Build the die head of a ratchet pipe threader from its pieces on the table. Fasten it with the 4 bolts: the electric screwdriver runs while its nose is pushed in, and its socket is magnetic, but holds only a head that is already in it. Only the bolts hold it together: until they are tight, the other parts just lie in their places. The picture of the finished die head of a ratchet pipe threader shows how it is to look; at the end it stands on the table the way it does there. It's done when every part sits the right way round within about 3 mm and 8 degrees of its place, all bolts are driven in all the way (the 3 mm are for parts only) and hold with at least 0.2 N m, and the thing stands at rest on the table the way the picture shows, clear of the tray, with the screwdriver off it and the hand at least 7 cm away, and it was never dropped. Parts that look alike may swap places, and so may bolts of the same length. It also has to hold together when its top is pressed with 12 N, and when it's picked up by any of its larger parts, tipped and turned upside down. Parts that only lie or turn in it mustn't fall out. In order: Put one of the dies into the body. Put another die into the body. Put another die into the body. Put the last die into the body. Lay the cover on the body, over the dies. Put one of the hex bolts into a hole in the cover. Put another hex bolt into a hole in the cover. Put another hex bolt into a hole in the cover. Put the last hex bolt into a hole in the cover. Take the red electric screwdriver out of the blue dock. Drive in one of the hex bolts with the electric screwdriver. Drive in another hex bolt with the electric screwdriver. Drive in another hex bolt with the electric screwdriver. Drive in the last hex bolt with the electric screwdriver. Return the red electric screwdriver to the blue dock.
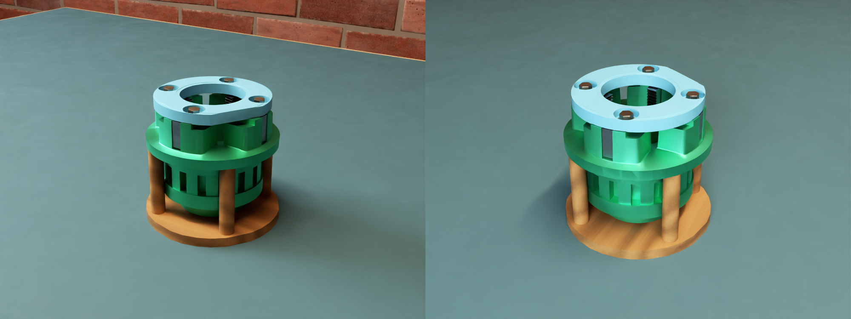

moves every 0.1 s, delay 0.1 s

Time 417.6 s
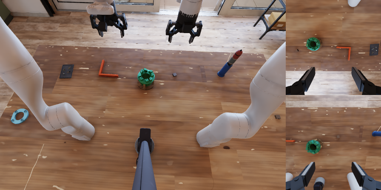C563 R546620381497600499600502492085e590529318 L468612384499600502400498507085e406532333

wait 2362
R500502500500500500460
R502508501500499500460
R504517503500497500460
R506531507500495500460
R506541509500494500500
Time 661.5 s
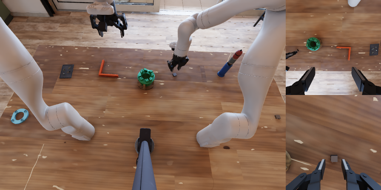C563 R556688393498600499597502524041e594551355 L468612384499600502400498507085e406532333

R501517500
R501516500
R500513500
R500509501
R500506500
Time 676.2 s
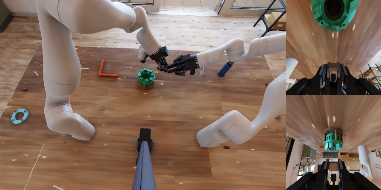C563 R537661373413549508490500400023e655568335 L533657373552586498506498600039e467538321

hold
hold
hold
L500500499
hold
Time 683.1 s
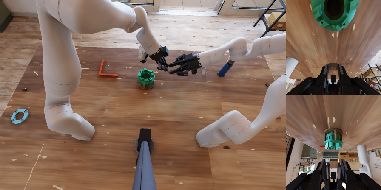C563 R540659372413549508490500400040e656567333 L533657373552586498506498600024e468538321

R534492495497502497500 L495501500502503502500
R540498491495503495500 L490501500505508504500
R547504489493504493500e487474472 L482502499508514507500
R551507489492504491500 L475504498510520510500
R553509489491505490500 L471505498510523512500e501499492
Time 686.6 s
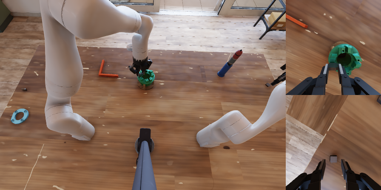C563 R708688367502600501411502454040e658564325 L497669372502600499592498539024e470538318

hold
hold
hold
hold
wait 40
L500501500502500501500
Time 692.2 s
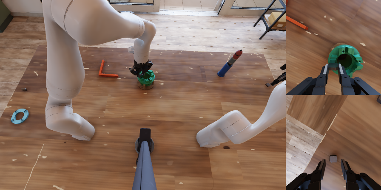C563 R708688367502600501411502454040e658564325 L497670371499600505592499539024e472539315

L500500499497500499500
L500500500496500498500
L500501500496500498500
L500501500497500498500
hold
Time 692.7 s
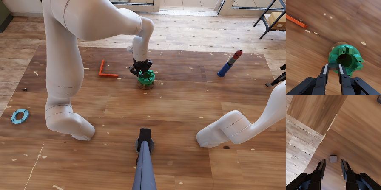C563 R708688367502600501411502454040e658564325 L497670371502600500592498539024e471539318

hold
hold
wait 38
L500501500
L500504500
L500507500
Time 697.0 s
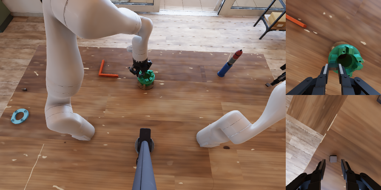C563 R708688367502600501411502454040e658564325 L497671372503600499592498539024e471539319

L499509499
L499509500e507504501
L499508500
L500504500
L500501500500500500514
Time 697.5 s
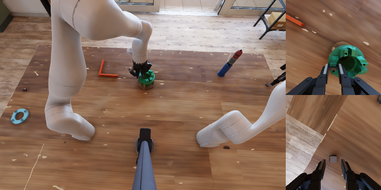C563 R708688367502600501411502454040e658564325 L497675371503600499592498539024e473541320

L500500500500500501506
hold
L501500501
L501500502
L502500502
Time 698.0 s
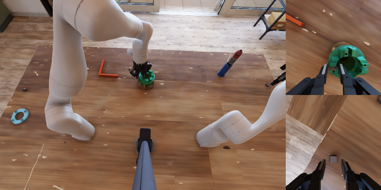C563 R708688367502600501411502454040e658564325 L497675371502600499592499539030e474541320

L503500502
L503500501
L503500500
L502500500
hold
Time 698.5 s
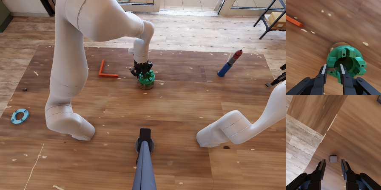C563 R708688367502600501411502454040e658564325 L498675372502600499592499539030e475542320

L501500500
L500500499
L499500499
L498499499500500499500
hold
hold
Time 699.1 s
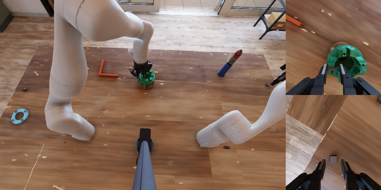C563 R708688367502600501411502454040e658564325 L498675372502600499592498539030e474541320

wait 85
R500502500 L500498499
R500505500 L500495499
R500510500 L500489500
R500515501 L500483501
R500517501 L501481501
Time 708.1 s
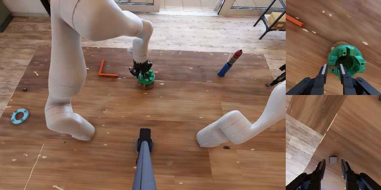C563 R708690367502600501411502454040e659565326 L497673372502600499592498539030e473540319

R499516500 L500485500
R500511500 L500491499
R500508500
R500505500
hold
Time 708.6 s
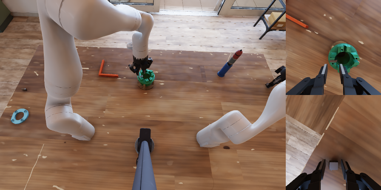C563 R708697367502600501411502454040e661569327 L498666372502600499592498539030e470538317

hold
R500500500500500500475
hold
hold
hold
hold
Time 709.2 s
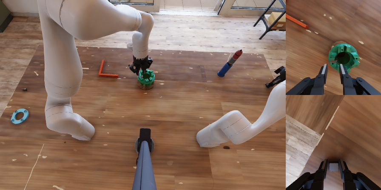C563 R708698367502600501411502454023e661569327 L498666372502600499592498539030e470538317

hold
hold
R500500500500500500490
hold
hold
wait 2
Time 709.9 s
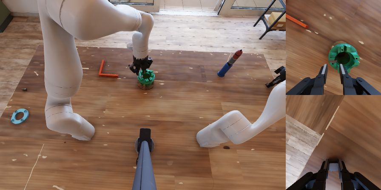C563 R708698367502600501411502454023e661569327 L498666372502600499592498539030e470538317

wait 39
R500499500
R500494499
R499486499
R497477499501499500500
R490475498500498502500
R479477496500496503500
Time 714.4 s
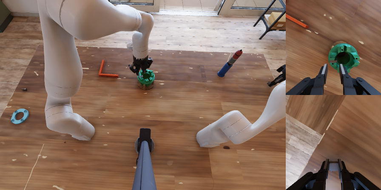C563 R707692367502600502411503454023e659566326 L498666372502600499592498539030e470538317

R466482494500494505500
R456487491501493506500
R450491490501492507500
R446492491501491507500
R446491491501491508500
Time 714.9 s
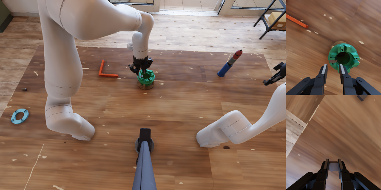C563 R688683363493600503417496444023e652555319 L498666372502600499592498539030e470538317

R447491490502491508500
R447493490502491508500
R446492492502491508500
R447491492502491507500
R448491491502492507500
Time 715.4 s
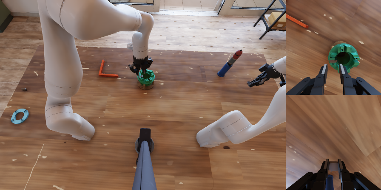C563 R659679359480598504429488431023e644546312 L498666372502600499592498539030e470538317

R448492491503492508500
R449491490503491508500
R449491491503491508500
R448492494504492507500
R446492498504492507500 L501499501500499499508
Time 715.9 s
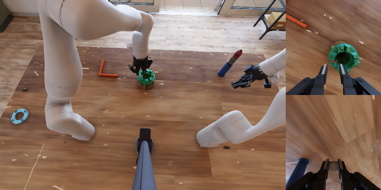C563 R631674354467594505443484420023e637539306 L498666372502600499592498539030e470538317

R445491503504492508500 L504497501500495497500
R446491508504492508500 L508494501499490493500
R448491511504492507500 L513490501498484489500
R448492513505492507500 L516487502496478485500
R448493513505492508500 L519484502495475482500
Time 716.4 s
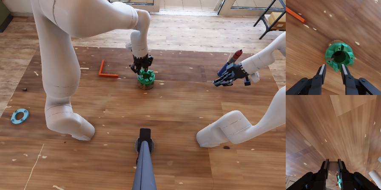C563 R603670356455589505457484411023e633537305 L501664372512599498585491552038e467536317

R447493512505492508500 L519483503493474482500
R447492513506493507500 L521482502491474482500
R447492513506493507500 L521483503489474481500
R448492515506493508500 L522483503487475481500
R448492514506493508500 L521483503486477481500
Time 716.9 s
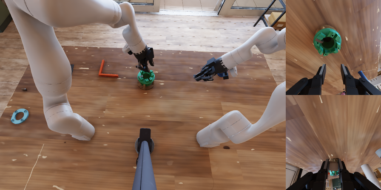C563 R575666363444582506473488405023e633539312 L512656373543590498546480586038e457533319

R448492514507493508500 L521484503485479482500
R447492513507494507500 L520488503486481484500
R450493513506494507500 L520495502488486488500e505505511
R455493512506495506500 L518502501492491492500
R467494510505497505500 L513507500496496495500
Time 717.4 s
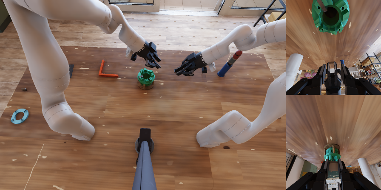C563 R547661370433574506487496401023e635545325 L524649374568574498508496600038e454533325

R479496506503498504500 L508507498
R491498504502499502500 L503505499
hold
hold
hold
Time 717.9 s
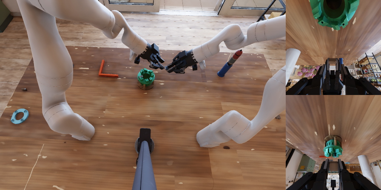C563 R537660373429570507491501400023e635548330 L528651374571571498504499600038e457535328

hold
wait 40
L501501500
L504503499
L506507499
L508509499
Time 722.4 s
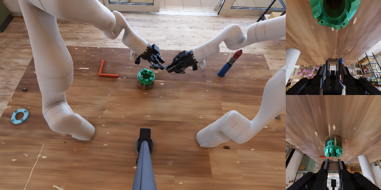C563 R537660373429570507490501400023e635548330 L529652373571571498504499600038e457535328

L508509500
L508508499
L506506500
L505505500
L503503500
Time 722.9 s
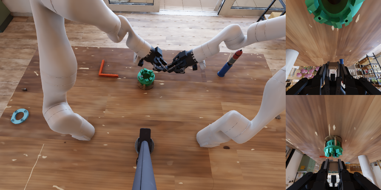C563 R537660373429570507490501400023e635548330 L532656373571571498504499600038e461538330

L502501500
hold
L500500500500500500477
hold
hold
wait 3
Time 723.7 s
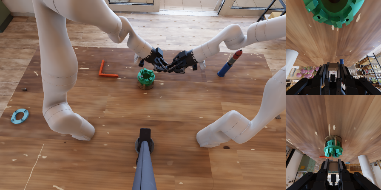C563 R537660373429570507490501400023e635548330 L533657373571571498504499600038e462538331

hold
hold
hold
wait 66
R500500500500500500518
hold
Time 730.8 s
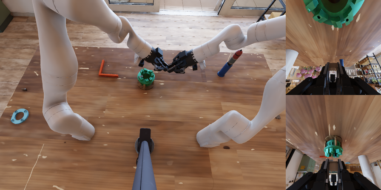C563 R537660373429570508490501400023e635548330 L533657373571571498504499600024e462538330

hold
hold
hold
R504497500
R509492499e498493489
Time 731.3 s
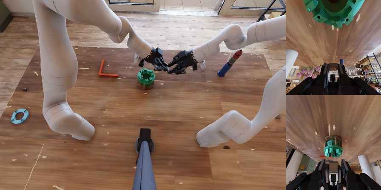C563 R537660373429570507490501400041e635548330 L533657373571571498504499600024e462538331

R517487498499501500500
R524485496498501499500 L500500500501500500500
R532488492496503498500 L499500500504503501500
R538494487494506496500 L498500500507508502500
R545503484492509495500 L497500501512514503500
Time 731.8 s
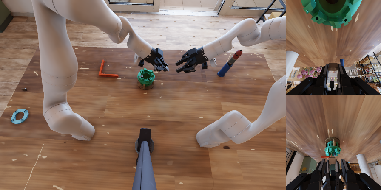C563 R550653370431572508486497401041e635542319 L533657373570571498508495600024e462538330

R549508482490510494500 L496501502517519504500
R552511481489511493500 L496501502520522504500
R551511481489512493500 L496502501520523504500
R551511481490512492500 L496502501519524504500e502499494
R552511481490512492500 L496501501519524505500
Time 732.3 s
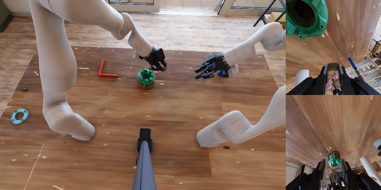C563 R576658361441580507465483408041e631536305 L530658374564577497544467583024e461537329

R552511482491512492500 L495502501519525505500
R552511482491512492500 L495502501518525505500
R552510482491512492500 L495501502517525505500
R552509482492513493500 L495501501517526504500
R552510482492513492500 L496502501517526504500
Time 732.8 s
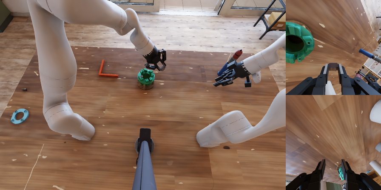C563 R603663351454588506443476421041e628533299 L527659375556583495577450540024e461537327

R553512482493514492500 L496502502516526505500
R552513482493514492500 L496501501515527505500
R552513483493514492500 L496501501515527505500
R551511484494513492500 L495501502514527505500
R551510483494513492500 L496501501513528505500e503501499
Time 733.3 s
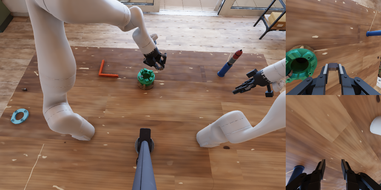C563 R630669342467594505422476442041e630534297 L525660377546589495587454482024e461536327

R551510482494514492500 L495502501513528505500
R551510482495515492500 L495503500512528505500
R552509481496515492500 L496501502512528504500
R553508481496514492500 L495501502511529504500
R552508481496514492500 L496502501510529505500
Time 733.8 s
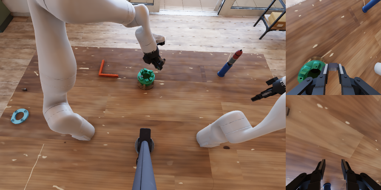C563 R658674332481598504407483467041e635536297 L522661378536593495567471431024e461537327

R552510482497514492500 L496502501510529505500
R552510482497515492500 L496502501510529505500
R550509482498515492500 L495502502509529505500e503502501
R549510483498514492500 L496501501508530505500
R546512483499513493500 L496502501507530505500
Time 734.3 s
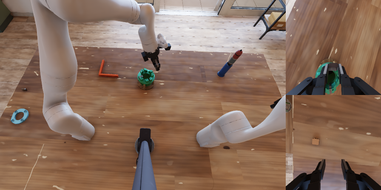C563 R685679322495600502400495493041e643541297 L520661379524597496521490403024e461537329

R536515488499510494500 L495501501507530505500
R525515492499507495500 L495502501506530505500
R512515497500504497500 L496500502506530505500
R505511498 L495501501505530505500
L496501501505530505500e504503504
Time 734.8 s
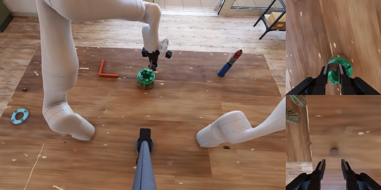C563 R700687317502600501400502508041e651547298 L519662380513599497466502406024e462539332

L495502501504530505500
L496502502503531505500
L495501502502530505500
L495503501502528505500
L496505501502526505500
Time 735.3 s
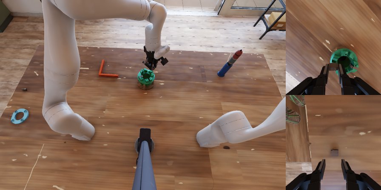C563 R699688317503600501400503508041e651548298 L517663380503600499421502439024e463541335

L497510501501519504500e507506506
L499512501500511502500
L500511500500505501500
L500509500
L500505500
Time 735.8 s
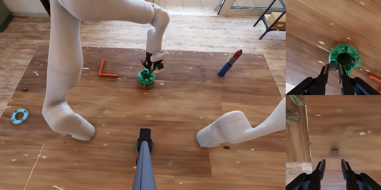C563 R699688317503600501400503508041e651547298 L516668380498600500408498461024e465543338

hold
L500500500
hold
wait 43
L500501500497500498500
L500502500494500497500
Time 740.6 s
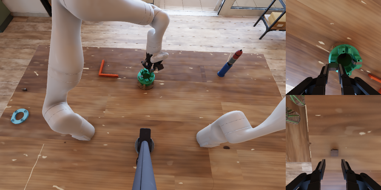C563 R699688317503600501400503508041e651547298 L516669380498600500408498461024e466544338

L499503501495500497500
L500503501
L500503500499500500500
L499502501
L499501501
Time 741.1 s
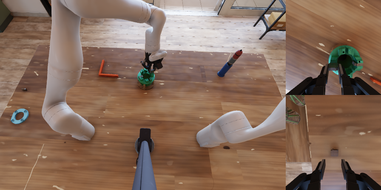C563 R699688317503600501400503508041e651547298 L516670380501600494408499461024e464545342

hold
L499502500
L499502501
L499502500501500501500
L499503500502500501500
L500501499504500501500
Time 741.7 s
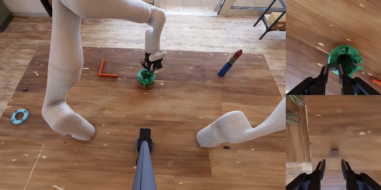C563 R699688317503600501400503508041e651547298 L515671381500600494408498461024e464545343

L501499499505500502500
L501499500504500502500
hold
hold
L500499500
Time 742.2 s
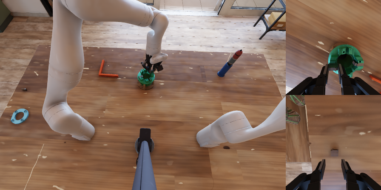C563 R699688317503600501400503508041e651547298 L516671380498600500408498461024e466544339

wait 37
L500501500
L500503500
L499507500
L499509500
L499509500
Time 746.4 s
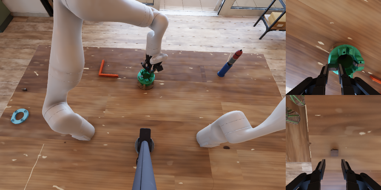C563 R699688317503600501400503508041e651547298 L516672380498600500408498461024e466545340

L500508500
L500506500
L500503500
L500501500500500500514
L500501500500500500506
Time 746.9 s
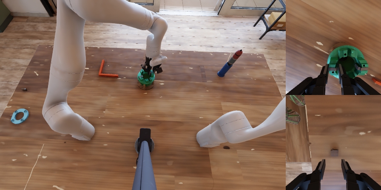C563 R699688317503600501400503508041e651547298 L515675380498600500408498461024e467546341

hold
hold
hold
hold
hold
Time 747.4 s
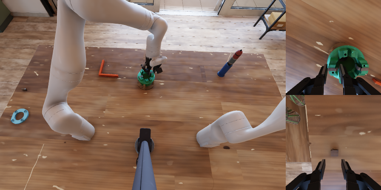C563 R699688317503600501400503508041e651547298 L515676380498600500408498461030e467546341

hold
L499499499
L497499499
L497500499
L497500499
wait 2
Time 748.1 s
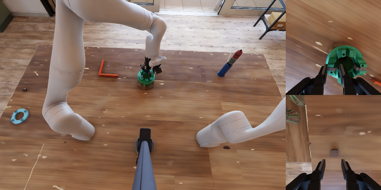C563 R699688317503600501400503508041e651547298 L515676380498600500408499461030e467545341

hold
L499500500
L500500500
L501500501
L502500501
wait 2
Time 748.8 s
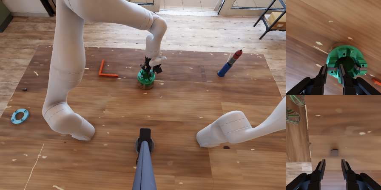C563 R699688317503600501400503508041e651547298 L515675380498600500408498461030e467546341

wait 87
R500502500 L500498500
R499506501 L500495500e501498495
R498511501 L501489500
R497515502 L501483499
R498517501 L500481500
